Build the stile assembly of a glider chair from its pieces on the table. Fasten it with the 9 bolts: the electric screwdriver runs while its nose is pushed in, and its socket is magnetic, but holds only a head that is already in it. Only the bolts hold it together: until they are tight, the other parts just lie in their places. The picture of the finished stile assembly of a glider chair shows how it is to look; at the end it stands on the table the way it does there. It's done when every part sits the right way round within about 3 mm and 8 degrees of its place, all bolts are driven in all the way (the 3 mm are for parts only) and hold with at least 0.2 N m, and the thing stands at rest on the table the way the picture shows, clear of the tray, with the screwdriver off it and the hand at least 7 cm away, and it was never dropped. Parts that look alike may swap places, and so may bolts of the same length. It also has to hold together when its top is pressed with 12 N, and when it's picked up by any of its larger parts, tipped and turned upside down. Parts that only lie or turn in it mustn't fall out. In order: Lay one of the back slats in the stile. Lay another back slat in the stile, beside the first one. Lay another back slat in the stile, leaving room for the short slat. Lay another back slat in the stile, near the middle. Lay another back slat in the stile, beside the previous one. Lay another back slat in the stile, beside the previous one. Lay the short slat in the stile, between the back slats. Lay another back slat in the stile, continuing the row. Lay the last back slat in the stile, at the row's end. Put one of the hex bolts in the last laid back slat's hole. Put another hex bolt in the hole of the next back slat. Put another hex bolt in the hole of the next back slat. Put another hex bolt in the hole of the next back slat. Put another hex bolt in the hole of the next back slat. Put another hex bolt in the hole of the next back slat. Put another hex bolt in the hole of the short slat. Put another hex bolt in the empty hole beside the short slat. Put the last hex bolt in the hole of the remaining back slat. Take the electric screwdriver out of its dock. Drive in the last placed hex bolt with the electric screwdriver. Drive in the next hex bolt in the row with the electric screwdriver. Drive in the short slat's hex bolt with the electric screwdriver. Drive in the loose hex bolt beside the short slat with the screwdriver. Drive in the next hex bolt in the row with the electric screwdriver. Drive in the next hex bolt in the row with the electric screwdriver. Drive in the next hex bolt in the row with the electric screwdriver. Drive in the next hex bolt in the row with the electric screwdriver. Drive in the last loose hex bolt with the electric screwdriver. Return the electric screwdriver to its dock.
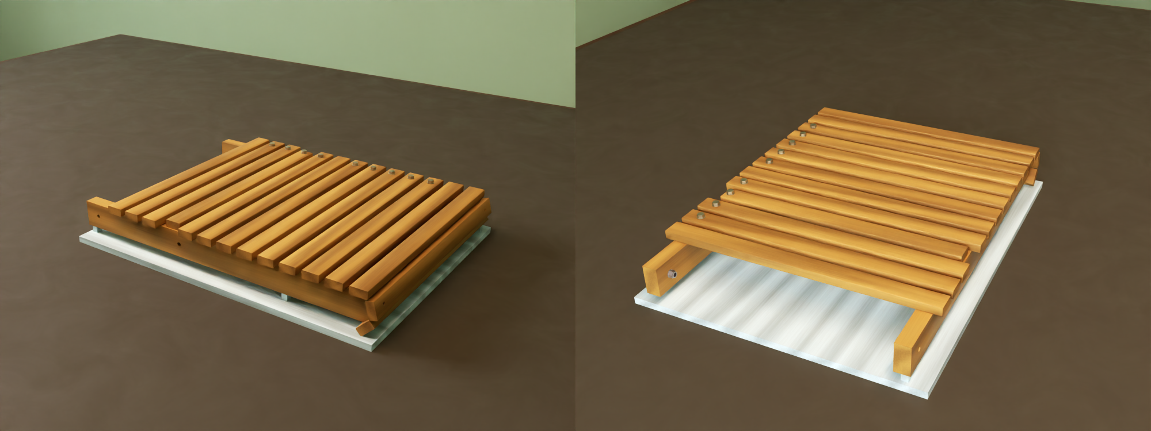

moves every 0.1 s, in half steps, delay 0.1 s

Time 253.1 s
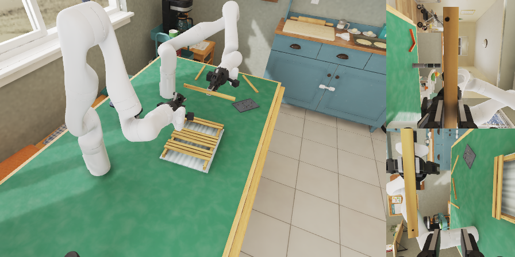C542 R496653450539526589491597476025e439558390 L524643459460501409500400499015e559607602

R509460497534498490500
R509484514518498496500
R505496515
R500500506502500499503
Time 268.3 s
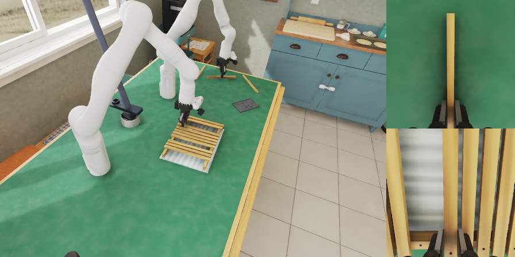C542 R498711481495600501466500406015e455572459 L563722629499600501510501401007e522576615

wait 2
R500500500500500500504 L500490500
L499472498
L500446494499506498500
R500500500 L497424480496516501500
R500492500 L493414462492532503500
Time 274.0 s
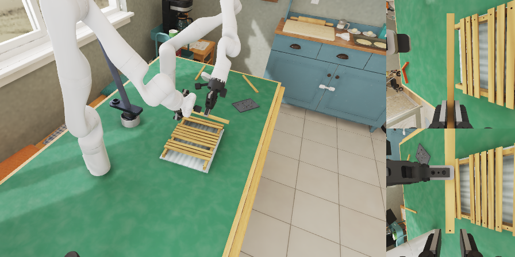C542 R500664453529570565471571436023e423551410 L524672457472571435528571565007e553590583

R514534533
R512530527
R509520518
R506512511497502499500
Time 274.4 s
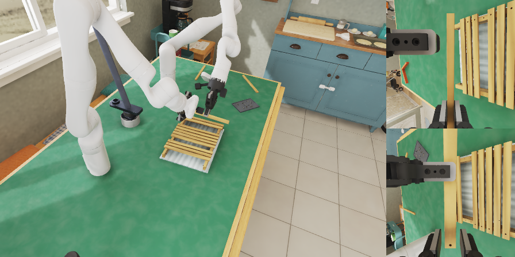C542 R503670459528570565471571436023e430553409 L524672457472571435528571565007e553590583

R503508508
hold
R500500500500500500489
hold
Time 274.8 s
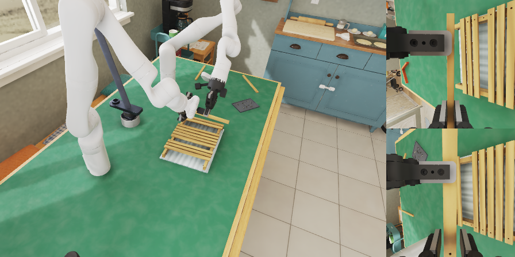C542 R504672461529571564471570435023e432553409 L524672457472571435528571565007e553590583

hold
hold
hold
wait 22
L500500500500500500514
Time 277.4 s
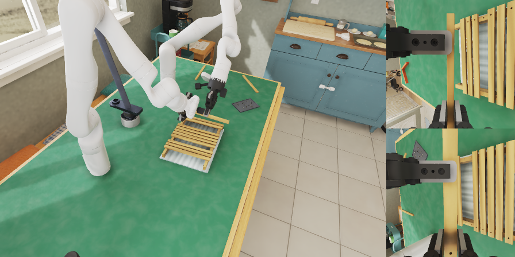C542 R504672461529571564471570435015e432553409 L524672457472571435528571565007e553590583

hold
hold
hold
hold
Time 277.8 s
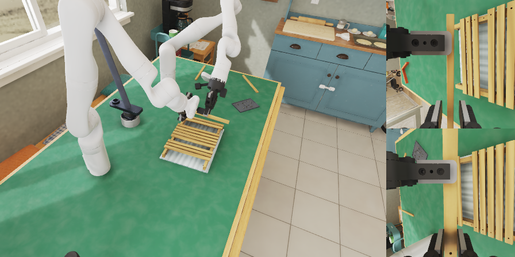C542 R504672461529571564471570435015e432553409 L524672457472571435528571565021e553590583

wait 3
L503490508
L508476521
L513466529
L513468529
R495494493 L515478531503498503500
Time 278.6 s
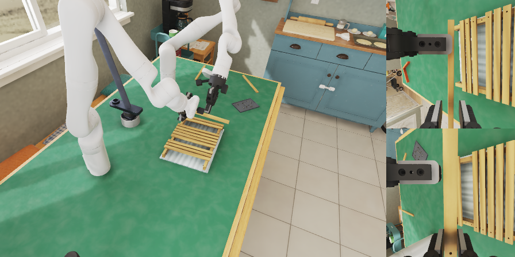C542 R504672461529571564471571435015e432553409 L525668460472571435528571565021e551590588

R491482482 L522492537507492506500
R485486478492500503500 L533504550512484510504
R480504482482498509500 L541510566518478515500e470482541
R479524489473496512500 L548510578521474518500
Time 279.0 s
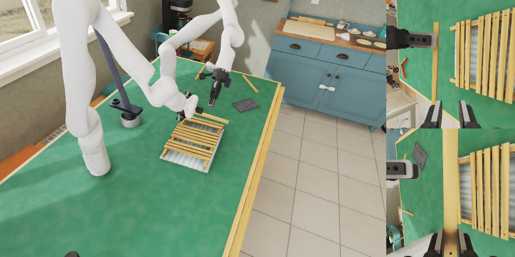C542 R502670458528572563471569434015e428552409 L530665468473573437521568570021e548589595

R483534494471498513500 L551508586524470519497
R483538500471498513500e505500530 L556510590524468519500
R485538501470496511500 L557514592524466519500
R485538499470496511500 L558516594524466519500
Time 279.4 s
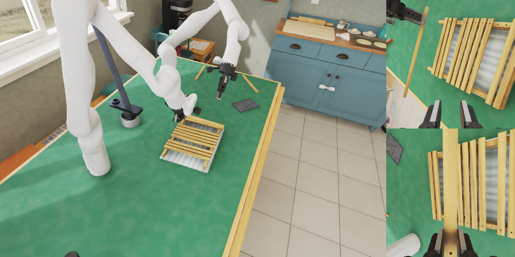C542 R498675456521584551467555423015e427551414 L539667483476578443500559581023e540584605

R485540499473498512500 L557514592525466516500
R485540501473498512500 L558514594524464514500
R485540501471496513500 L558512594524464514500
R483542500469496514500 L560512593522464513505
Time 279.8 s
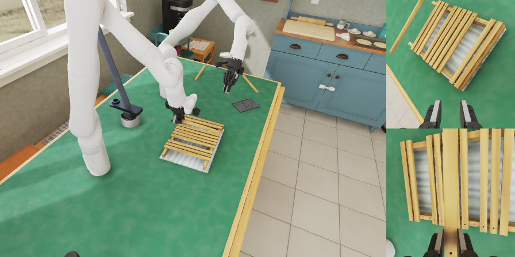C542 R494684456511594531465533413015e431553420 L552670505480585452469541586023e532580610

R479550501465496515500e542520570 L554510591522464513500
R479556501465496515500 L554510591521464511503
R483560500473496512500 L554510591522464509500
R489560498482498509500 L557512592522462509500
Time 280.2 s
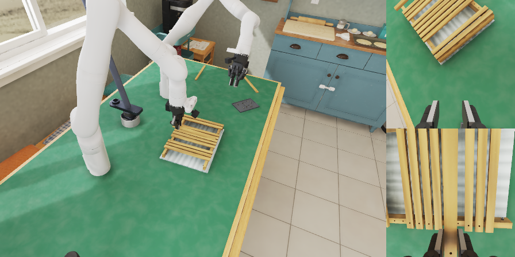C542 R491694456500600509465509407015e440556432 L564672525483590460444524579028e527577612

R494550500 L558510594521460510500
R500534500496500501500 L558512596520460508500
R499516498 L557510596521462505500
L556508595521460505500
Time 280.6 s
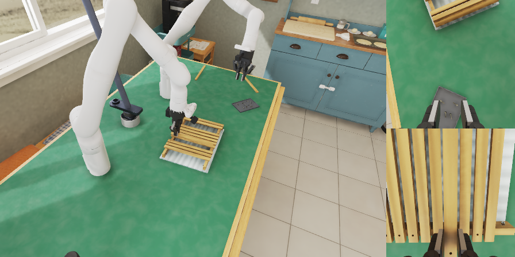C542 R489704456496600501466500406015e448561440 L576674545487594469422510562026e525575612

L556510595519460506500
L557512592518460504505
L558512594518460502500
L560508593518458502503
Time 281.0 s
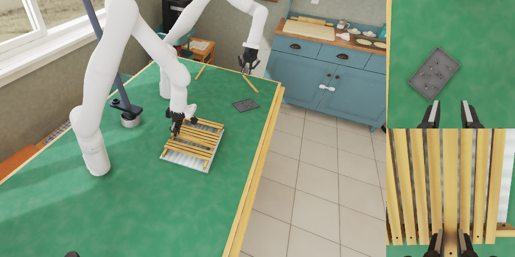C542 R489704456496600501466499406015e448561440 L588676565491597479407499537026e526575610

L556510595518458502500
L555512593519458499500
L555510593518460498500
L556510588516460496500
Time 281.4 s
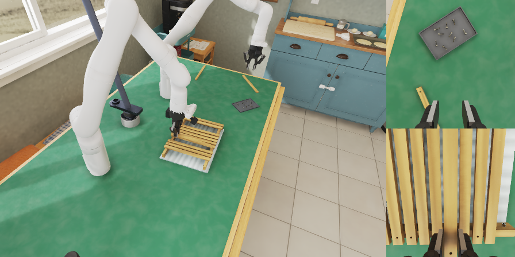C542 R489704456496600501466499406015e448561440 L600678585495599489400495507029e530578609

L552508583513462495500
L546506568511468496500
L538504552509476497500
L525506533508484497500
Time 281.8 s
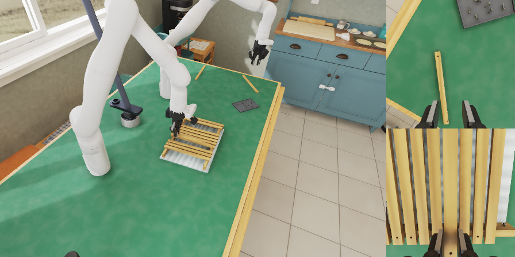C542 R489704456496600501466499406015e448561440 L609680601498600497402498482029e535582609

L514504514
L505502502502498499500
hold
hold
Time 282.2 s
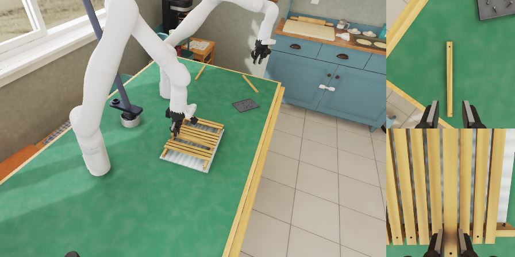C542 R489704456496600501466499406015e448561440 L614680607499600500404499472029e538584608

hold
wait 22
R500508500 L499510503
R500522500499498498500 L498526505
R498530501497498499500 L496552512
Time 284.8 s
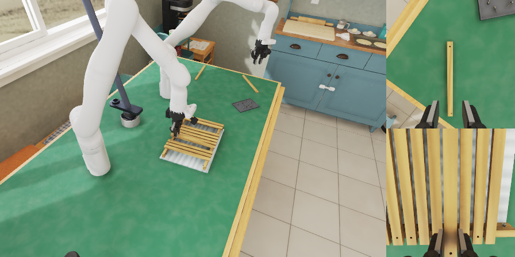C542 R489705456496600501466499406015e449562440 L614681607500600501404500472029e538584608

R498524501 L497574516
R500516500 L496588518499498498500
R502512499 L496596518
R503508501 L496592518
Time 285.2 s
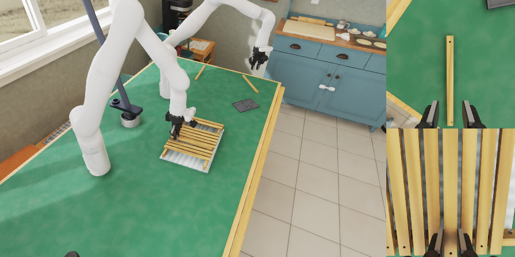C542 R489710456496600499467498406015e452564443 L613695610499600500404500472029e540588612

L495586515
R500500500 L497574510
L498562505
L500548500
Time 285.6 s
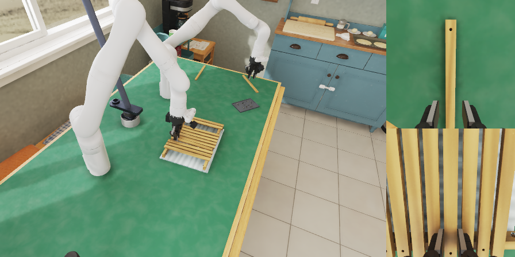C542 R489711456497600500466499406015e453564443 L613713613500600500404500471029e544596616

L500530500
L500520500
L500514500
L499512498
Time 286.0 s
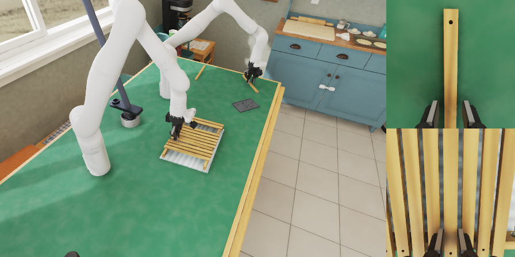C542 R489711456497600500466499406015e453564443 L613721613500600500404500471029e546599616

hold
L502498499500500500483
hold
hold
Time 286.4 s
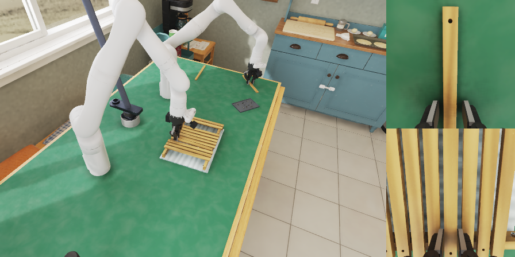C542 R489711456497600500466499406015e453564443 L612722613500600500404500471029e547600616

L500500500
hold
hold
hold
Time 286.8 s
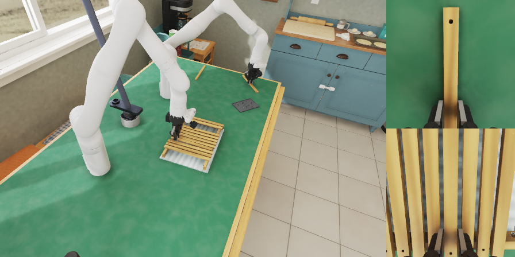C542 R489711456497600500466499406015e453564443 L613722613500600500404500471015e547600616

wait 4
Re505500490 Le507486472
hold
hold
L499500503502500499500
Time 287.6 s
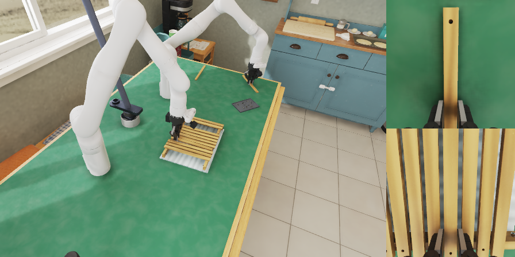C542 R489711456497600500466499406015e453564442 L613722613500600500404500471015e547598613

hold
hold
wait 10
R500500500500500500504 L500490500
L499470498
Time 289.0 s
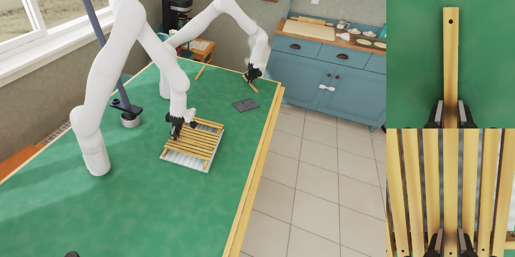C542 R489711456497600500466499406015e453564442 L613722613500600501404501471015e547598613

L497442492496496501500
L489420483493488505500
R500492500 L480412469488478507500
R500478500 L473408448481466511500
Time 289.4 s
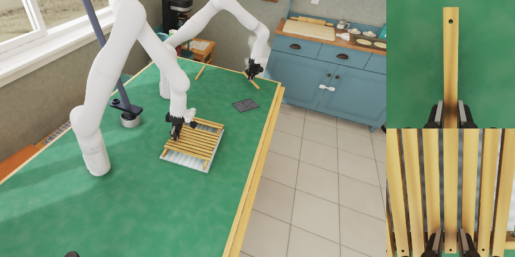C542 R489711456497600500466499406019e453564441 L611712611499600499405499468015e544592612

R503470501 L463418435476460517500
R500472500 L460428425475458520500
R501478497504496499500 L455440418476458522500
R505482496509490497500 L449450414477458523500
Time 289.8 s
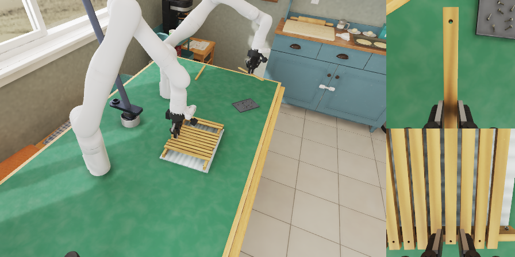C542 R489706456497600500467499406019e450562440 L605694599493598483418484445015e538585609

R508484493514484493500 L446458409479460525500
R512482491520480491500 L444464405479460525500
R514480491523480487500 L445466403480460527500
R513480489523480487500e490488421 L446466405481462528500
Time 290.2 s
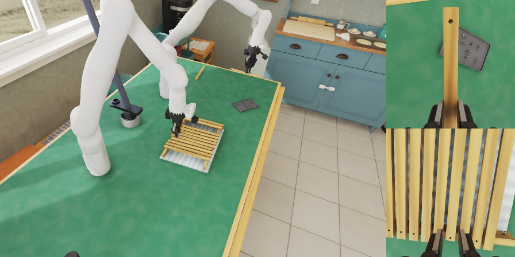C542 R491702455501600509477509403019e447559431 L594685580485593466442463427015e534579606

R511480490521480488504e493492415 L446466405481464530500
R513480489520480486500e494496413 L445468407482464532500
R512482491519480487500e494500413 L445470407483466534500
R512482491518482485500 L444468405483466536500
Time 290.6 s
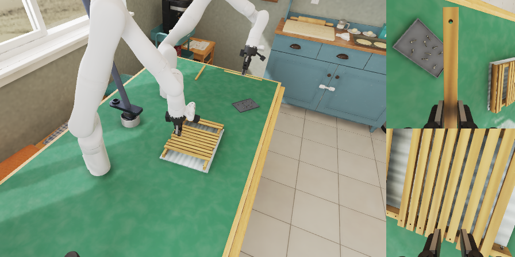C542 R493699453507597522491523403024e445557415 L584678563479585452468447421015e530575603

R512482491518482485500 L444468405484468538500e493490492
R514480491520482484500 L446466411487470539500
R514480491520482484500 L446466411487472539500
R514480491518482485503 L447466407485472542500
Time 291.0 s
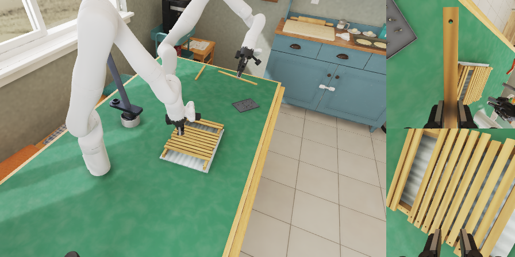C542 R496694451515592537510536407023e443558399 L571671542471571436507434425015e528572600

R514482491517482483500 L447468407485474542500
R512482491519482482500 L446466409488476543500
R510484492518484480495 L443466408489476545500
R514482491518484480500 L444466405489478545500
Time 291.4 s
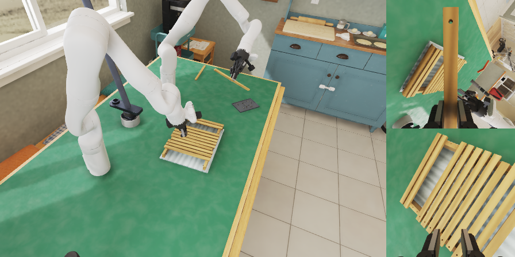C542 R499690449520584550527544414026e440562382 L559664522466555424540435435015e527570596

R514482491518482479500 L445468407489480545500
R517478489519482476500 L446468409491482546500e512506487
R516476492520482473500 L446470411492484548500
R517476489521482471500 L443470408490486548500
